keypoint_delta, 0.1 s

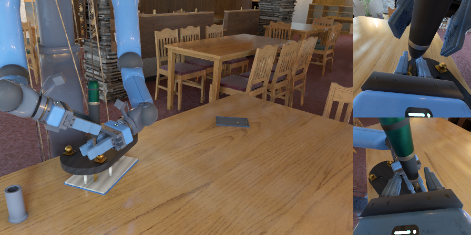R -220 362 802, 79 49 38, 46 -7 -88, 62. L -230 434 781, -65 24 -72, -73 6 68, 24. Base. Camera 573, 1 38 92, 100 -3 0

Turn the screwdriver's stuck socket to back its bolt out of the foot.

R500500500 L510500491482501528473500520 B500500500
